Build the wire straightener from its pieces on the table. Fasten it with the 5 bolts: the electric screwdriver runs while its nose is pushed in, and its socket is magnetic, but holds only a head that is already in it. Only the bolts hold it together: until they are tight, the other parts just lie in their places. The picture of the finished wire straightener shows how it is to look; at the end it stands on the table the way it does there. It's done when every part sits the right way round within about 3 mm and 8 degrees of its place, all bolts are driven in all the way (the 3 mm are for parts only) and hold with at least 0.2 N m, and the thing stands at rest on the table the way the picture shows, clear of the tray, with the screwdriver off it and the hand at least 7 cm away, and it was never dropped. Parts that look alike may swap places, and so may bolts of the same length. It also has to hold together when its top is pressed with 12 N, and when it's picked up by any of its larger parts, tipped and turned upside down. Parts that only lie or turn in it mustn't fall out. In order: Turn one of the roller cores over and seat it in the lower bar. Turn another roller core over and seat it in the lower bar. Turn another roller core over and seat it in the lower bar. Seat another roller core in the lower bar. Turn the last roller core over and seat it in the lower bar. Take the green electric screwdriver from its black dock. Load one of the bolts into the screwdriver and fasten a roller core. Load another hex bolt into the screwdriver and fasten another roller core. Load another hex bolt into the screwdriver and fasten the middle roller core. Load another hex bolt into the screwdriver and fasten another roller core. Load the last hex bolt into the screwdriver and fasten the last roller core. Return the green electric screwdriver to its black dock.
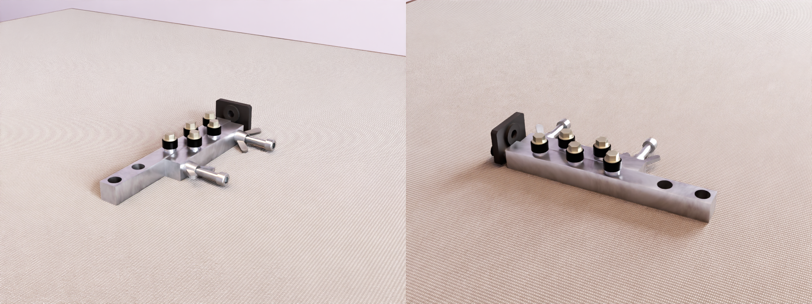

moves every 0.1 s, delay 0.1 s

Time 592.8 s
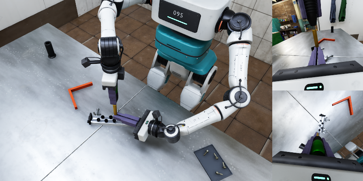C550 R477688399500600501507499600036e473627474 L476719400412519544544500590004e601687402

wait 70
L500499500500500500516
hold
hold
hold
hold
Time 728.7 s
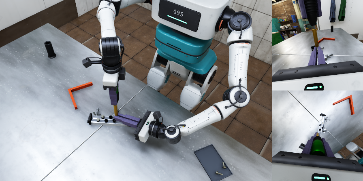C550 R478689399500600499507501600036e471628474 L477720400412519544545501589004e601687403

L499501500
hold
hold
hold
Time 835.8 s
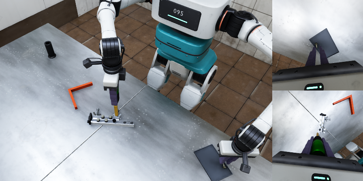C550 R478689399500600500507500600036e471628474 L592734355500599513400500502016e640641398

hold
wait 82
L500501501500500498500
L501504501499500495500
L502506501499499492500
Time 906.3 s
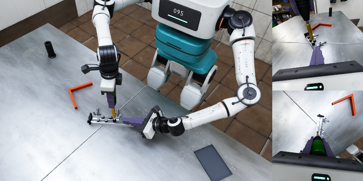C550 R474700403500600500507500600036e464633478 L486734403420546539544500590000e607678398

R499503500
R499504500
R499504499
R500503499
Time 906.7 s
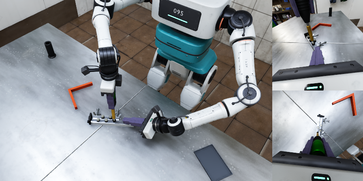C550 R474702403500600500507500600036e463634478 L486734403420546539544500590000e607678398

R500502500
R500503500
R499504500
R500504500
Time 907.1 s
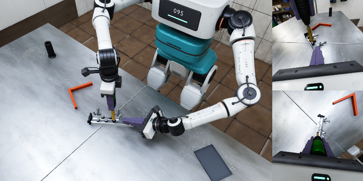C550 R474704403500600500507500600036e464635477 L486734403420546539544500590000e607678398

R500504501
R500503501
R500499500
hold
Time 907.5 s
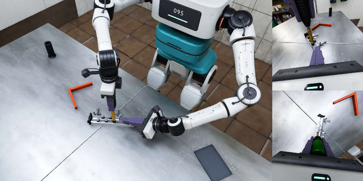C550 R474705403500600500507500600036e463635477 L486734404420546539544500590000e607678398

hold
hold
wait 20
R500500500 L500502500
R500502500 L500504500
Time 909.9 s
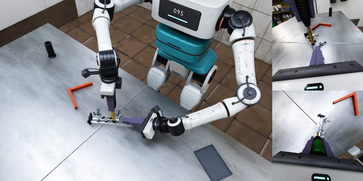C550 R474705403500600500507500600036e463635477 L486734403420546539544500590000e607678398

R500504500 L500506500
R500506500 L500508501
R500507500 L500510501
R500507500 L500511501
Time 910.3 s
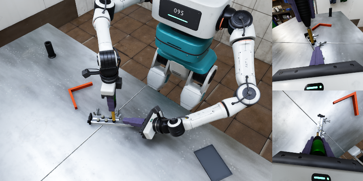C550 R474706403499600500507500600036e464636477 L486735403420545539544500590000e607679399

hold
R499507499
R499507499
R500507500
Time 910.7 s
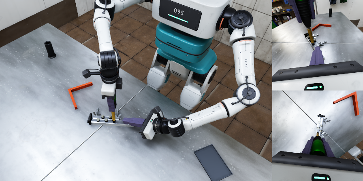C550 R474706403499600500507500600036e464636477 L486735403420545539544500590000e607680399

hold
R500508500
hold
hold
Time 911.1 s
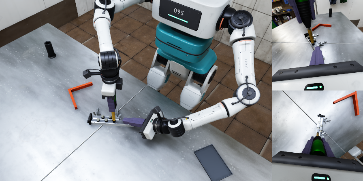C550 R474707403499600500507500600036e463636477 L486735403420545539544500590000e607680399

R499508500
hold
R499508499
R499508500
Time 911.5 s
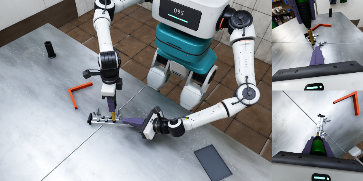C550 R474707403499600500507500600036e463636477 L486735403420545539544500590000e607680399

R499508500
R499509500
hold
hold
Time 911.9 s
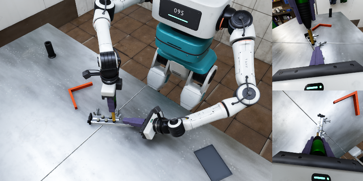C550 R474707403499600500507500600036e463637477 L486735403419545539544500590000e607680399

R499509500
R499509500
R499509500
hold
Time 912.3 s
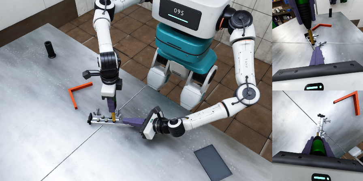C550 R474708403499600500507500600036e463637477 L486735403419545539544500590000e607680399

hold
hold
hold
hold
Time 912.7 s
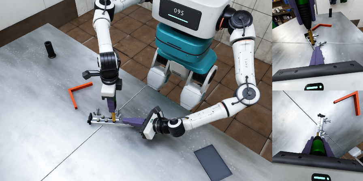C550 R474708403499600500506500600036e463637477 L486735403419545539544500590000e607680399

hold
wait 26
R499506500
R499503500
R499497501
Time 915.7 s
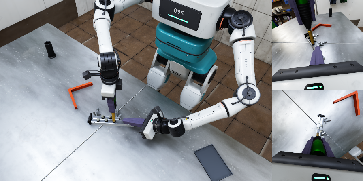C550 R474708403499600500507500600036e463637477 L486735403419545539544500590000e607680399

R499491501
R499491501
R500492500
hold
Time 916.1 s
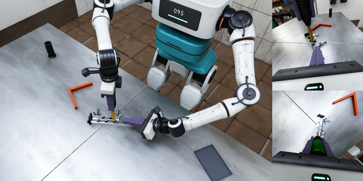C550 R474704404500600500507500600036e463635478 L486735403420545539544500590000e607680399

hold
hold
R499500500
hold
hold
